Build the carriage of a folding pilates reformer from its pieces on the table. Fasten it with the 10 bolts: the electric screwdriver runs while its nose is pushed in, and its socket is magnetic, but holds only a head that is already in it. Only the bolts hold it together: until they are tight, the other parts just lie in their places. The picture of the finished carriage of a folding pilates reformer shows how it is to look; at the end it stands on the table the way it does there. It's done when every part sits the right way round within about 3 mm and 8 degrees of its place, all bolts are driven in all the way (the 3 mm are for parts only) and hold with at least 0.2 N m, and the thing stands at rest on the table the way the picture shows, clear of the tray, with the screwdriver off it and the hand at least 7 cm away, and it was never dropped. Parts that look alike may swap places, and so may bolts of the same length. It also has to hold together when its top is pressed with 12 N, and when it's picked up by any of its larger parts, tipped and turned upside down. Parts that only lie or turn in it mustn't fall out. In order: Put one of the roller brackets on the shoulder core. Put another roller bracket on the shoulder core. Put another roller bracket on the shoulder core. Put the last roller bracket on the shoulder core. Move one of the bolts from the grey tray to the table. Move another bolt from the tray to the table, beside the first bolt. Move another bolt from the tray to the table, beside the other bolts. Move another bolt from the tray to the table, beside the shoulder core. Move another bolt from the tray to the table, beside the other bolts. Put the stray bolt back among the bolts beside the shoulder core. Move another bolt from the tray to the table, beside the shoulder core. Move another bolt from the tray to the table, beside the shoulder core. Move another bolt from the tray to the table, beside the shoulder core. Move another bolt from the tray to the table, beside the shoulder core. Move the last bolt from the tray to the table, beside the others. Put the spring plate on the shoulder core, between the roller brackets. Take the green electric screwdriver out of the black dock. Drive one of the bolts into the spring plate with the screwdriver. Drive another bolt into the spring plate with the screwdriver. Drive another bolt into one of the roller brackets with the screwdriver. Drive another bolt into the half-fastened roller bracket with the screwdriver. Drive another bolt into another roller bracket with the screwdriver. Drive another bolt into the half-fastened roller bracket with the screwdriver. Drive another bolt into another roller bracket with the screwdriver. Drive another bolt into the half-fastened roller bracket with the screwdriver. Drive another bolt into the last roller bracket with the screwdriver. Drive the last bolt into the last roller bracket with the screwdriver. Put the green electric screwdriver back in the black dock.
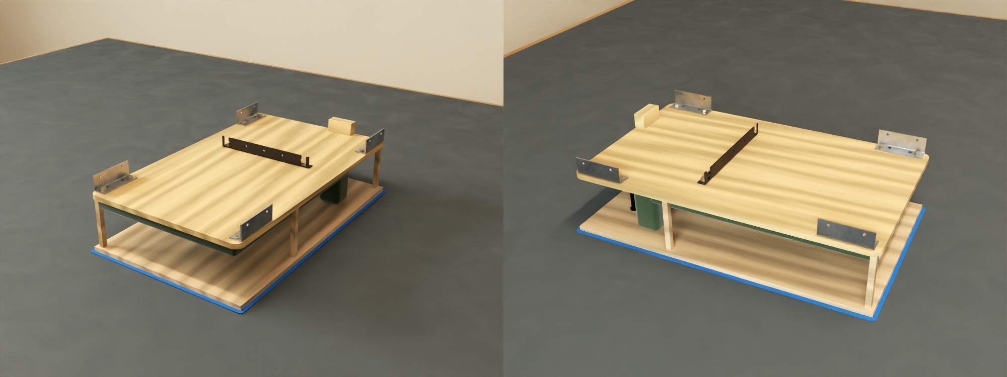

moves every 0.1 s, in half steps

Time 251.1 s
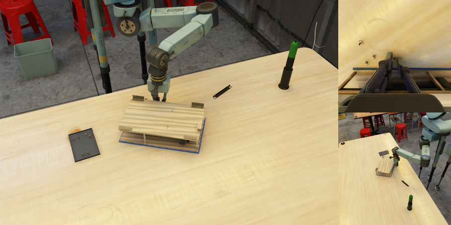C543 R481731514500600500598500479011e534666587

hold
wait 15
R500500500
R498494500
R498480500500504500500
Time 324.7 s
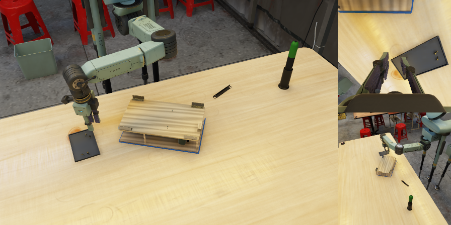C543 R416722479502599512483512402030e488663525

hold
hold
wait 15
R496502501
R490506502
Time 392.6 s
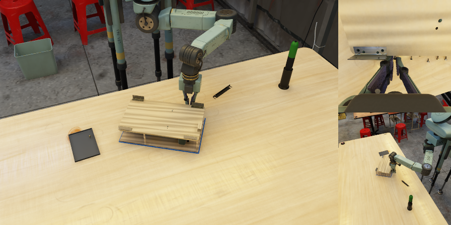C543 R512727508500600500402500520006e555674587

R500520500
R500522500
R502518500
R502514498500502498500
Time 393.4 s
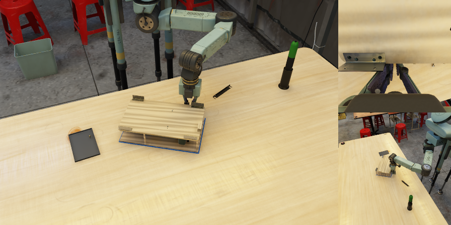C543 R512732508500600500402500521006e555676587

R500502500500500500505
hold
hold
hold
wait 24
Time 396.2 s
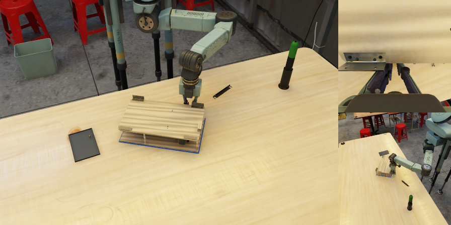C543 R513731508500600500402500521010e555676587

R500498500
R500492500
R498478500500496500519
R496460501500490502500
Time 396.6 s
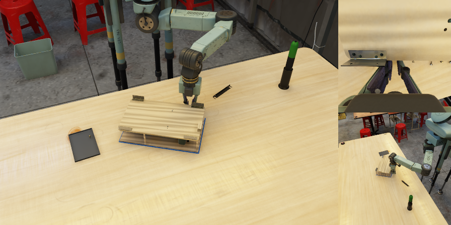C543 R512728508500600500402500519014e555675587

R496440499500482502500
R500420498502470500500
R493410497502460500500
R479414493504452501500
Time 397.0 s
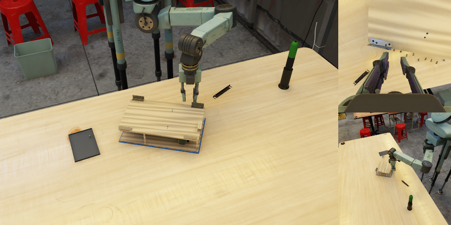C543 R511712507500600501400500497030e554667586

R458430489504448501500e475420474
R436452480504446499500e467416463
R419470475504446499500
R408486469504446499500e462474433
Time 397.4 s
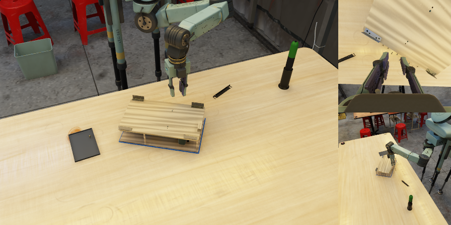C543 R497703503499600504409501459030e548652578

R399496468504446499500
R391500468502446500500
R389500468502448500500
R387502470504446499500
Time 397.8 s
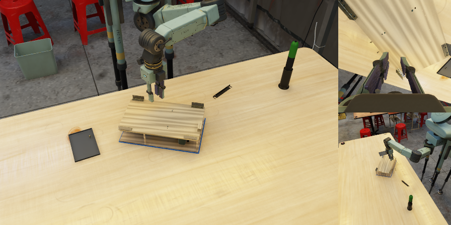C543 R475703496498600506431503428030e537648562

R387504470504446499500
R390502472504446497500e433498428
R390502472502446498500
R388504472504446497500e427520429
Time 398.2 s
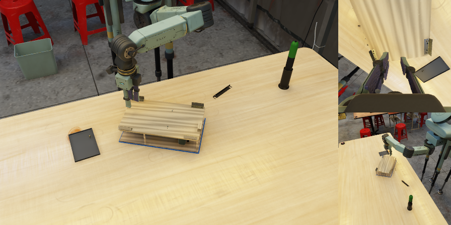C543 R452703491498600508463507407030e523646547

R394508471504446497500
R402516472504446497500
R408530473502446498500
R417548476502448498500
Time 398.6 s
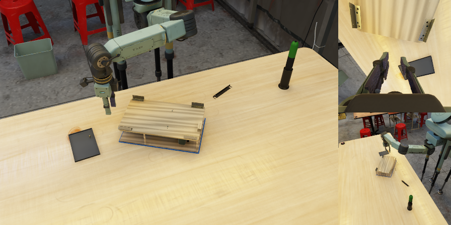C543 R431708485497599510501510401030e506648535

R425560478504450497500
R436562482504456497500
R451554486502464498500
R468540489500474498500
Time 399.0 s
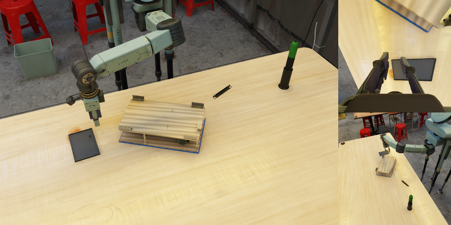C543 R419719482496599512530513405030e494653529

R483524493500486498500
R493510497500494500500
hold
R502500500
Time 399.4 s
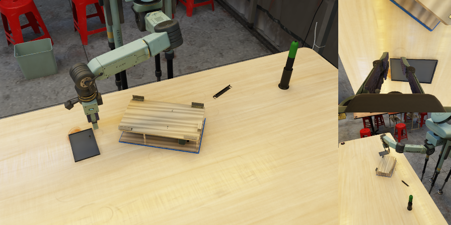C543 R417721481496599512534513407030e492655528

hold
hold
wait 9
R496504499
R491506497
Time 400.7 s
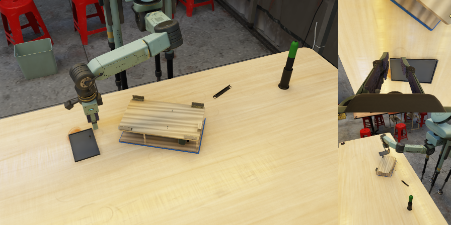C543 R417722481496599512534513407030e492655528

R485512494
R480518491
R478522490
R480520489
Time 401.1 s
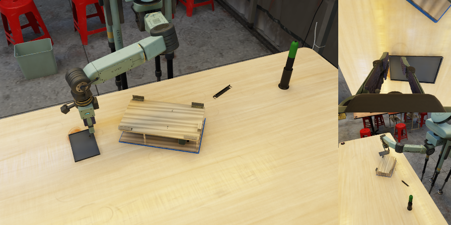C543 R413726479496599512534513407030e488657526

R486518492
R489516498
R496512499
R500508498
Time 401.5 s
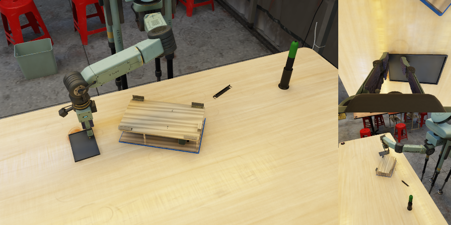C543 R411728478496599512534513407030e486659525

R500506498
hold
R496500499
R495500497
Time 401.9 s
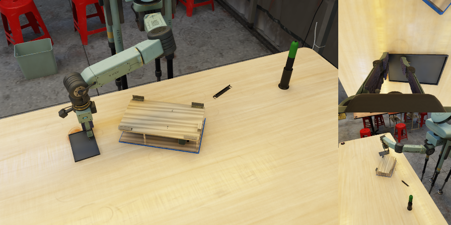C543 R411729478496599512534513407030e486660525

R493500497
R492500499
R492498499
R494496499
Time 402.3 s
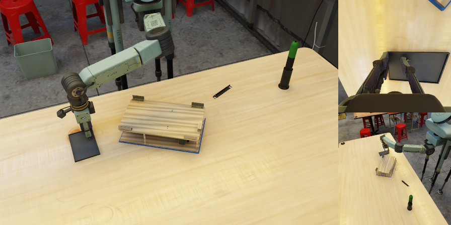C543 R409729478496599512534513407030e484660524

R498490500
R502484502
R513476504
R519472507
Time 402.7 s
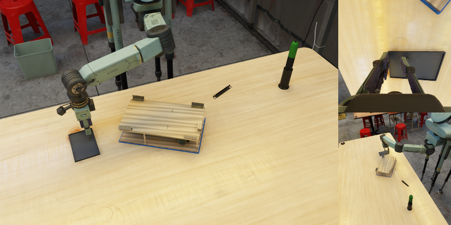C543 R411725478496599512534512407030e485658525

R526470508
R528472507
R523478506
R517486505
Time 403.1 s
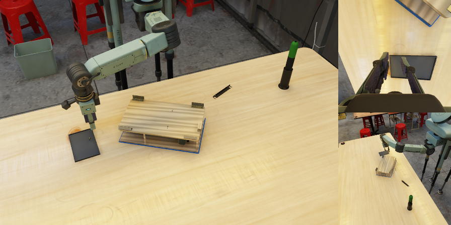C543 R416720480496599512534512407030e490655527

R509494503
R502498502
hold
hold
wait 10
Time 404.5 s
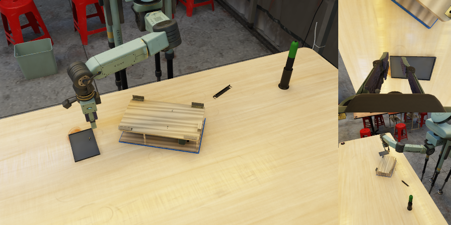C543 R416719480496599512534513407030e491654527

R500500500500496500482
R498500498500488498500
R495502497497474496500
R495504495497458494500
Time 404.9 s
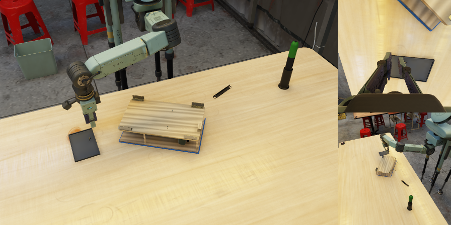C543 R416720480496599510546511412012e490654527

R495506493497442492500
R493508493494430491500
R491510493492422491500
R493508493493420493500
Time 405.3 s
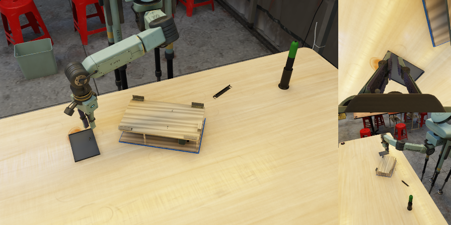C543 R414722478498600505584504445012e488650528

R495508493493422495500e495502497
R493506495495434495500
R495506497495448497500
R495502497496464499500
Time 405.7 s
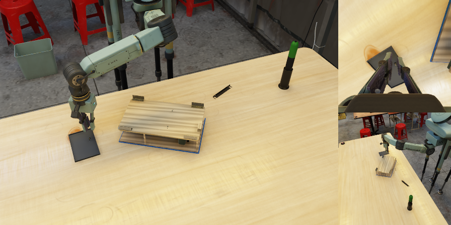C543 R413723477500600501599500486012e487649528

R498502498498480500500
hold
R500500500
hold
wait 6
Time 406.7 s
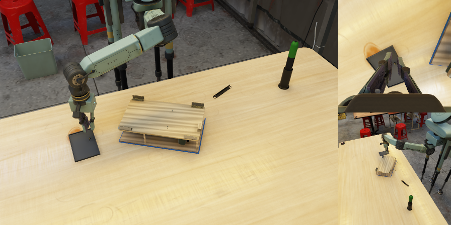C543 R413723477500600500600500492012e487649528

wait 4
R499502496
R499506492
R499510484500498498500
R498512478500496498500
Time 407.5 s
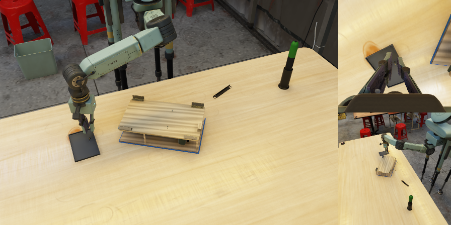C543 R413724475500600500600500492012e485650527

R497516472500496500500
R495522472
R496524476500498500500
R497522482
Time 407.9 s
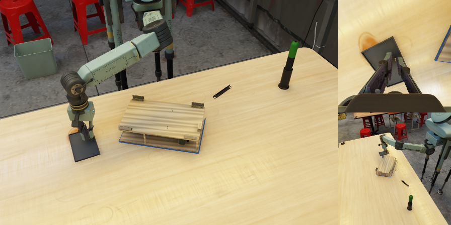C543 R412728470500600501600500494012e482654525

R499516492498498500500
R502510498
R502506500
R502506500
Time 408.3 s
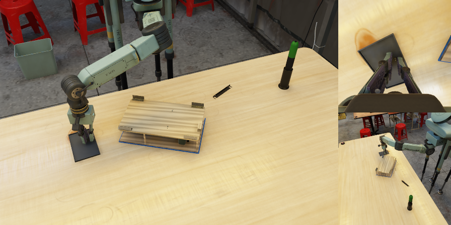C543 R412730469500600500600500495012e481655525

hold
R502502500500500500494
R502502500500500500494
R500502500500500500489
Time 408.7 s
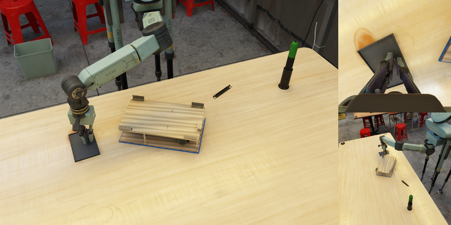C543 R412731469500600500600500495007e482655525

R500496500
hold
R500502500
hold
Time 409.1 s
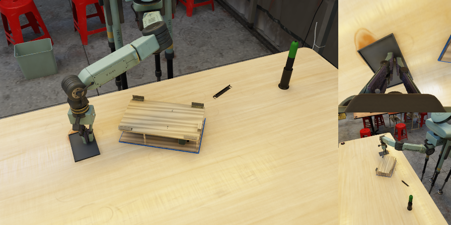C543 R412731469500600500600500495006e482655525

hold
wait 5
R498496500
R498490500
R504474501
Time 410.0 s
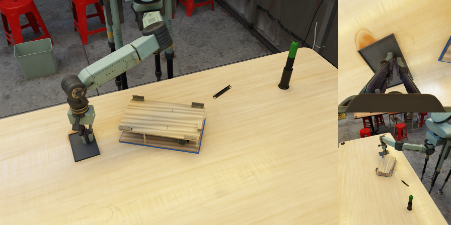C543 R412730469500600500600500495006e481655525

R515458504500502500500
R530442509
R545434515502504500500e546474519
R568428521502506500500e569486523
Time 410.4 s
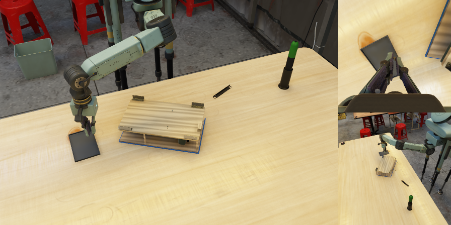C543 R416721470500600499600500494006e487649528

R584430526502506500500e584502526
R592438531502506500500e587498532
R597446534502506498500
R597464536502506498500
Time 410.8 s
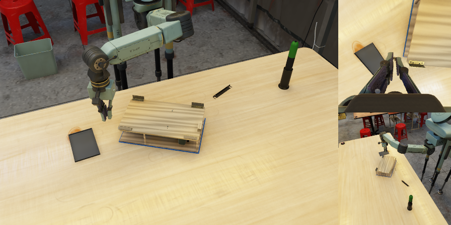C543 R436706477500600500599500489006e505648535

R602482538502508500500
R608496539502508500500
R608502540502506500500
R609500542502506500500
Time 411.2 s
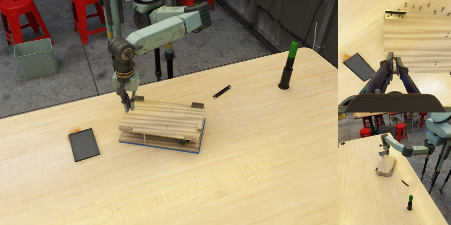C543 R457704485500600500599500484006e522646547

R609498544502506500500
R609498544502506500500
R605500543502506500500
R607500543500508500500
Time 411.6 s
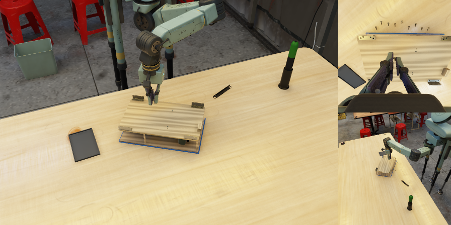C543 R479703494500600500598500480006e537646563

R611500542500508500500e554518580
R612498540502506500500
R614500539502506498500
R607506535500506498500
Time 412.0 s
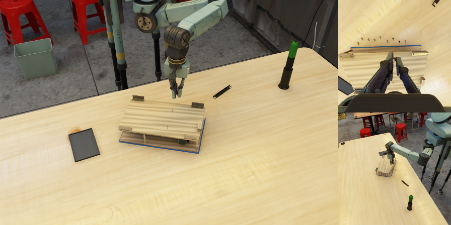C543 R499703501500600500597500475006e548650580

R594516531500506500500
R573540522502506500500
R549564514502506498500
R525580506500506498500
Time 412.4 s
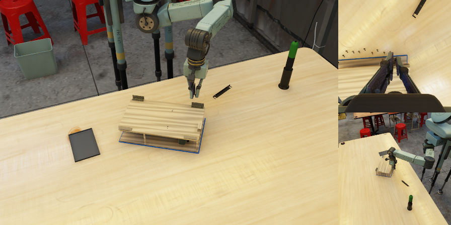C543 R518711507500600500595500470006e553655590

R507582505500506500500
R499566504500504500500
R496548503
R498522500
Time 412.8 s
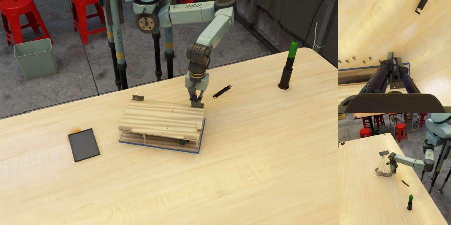C543 R519725508500600500595500467006e554662591

R500508500
hold
R500500500
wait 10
R500502500
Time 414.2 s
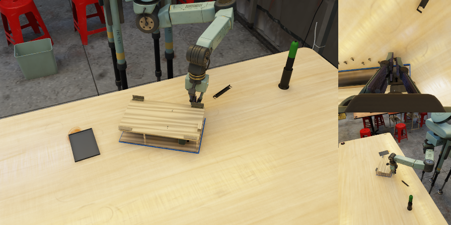C543 R519726508500600500595500468006e554663591

R500506500
R500512500
R500518500
R500522500
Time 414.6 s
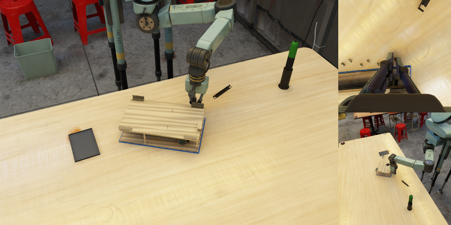C543 R519728508500600500595500468006e554664590

R500522498
R500518498
R500510498
R500506500
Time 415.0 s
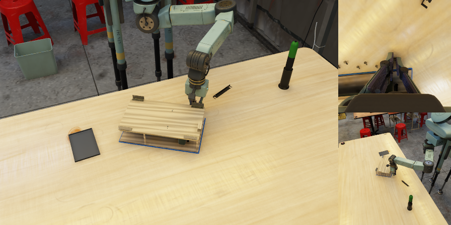C543 R519732507500600500595500468006e555665590

hold
R500502500500500500514
R500502500500500500505
hold
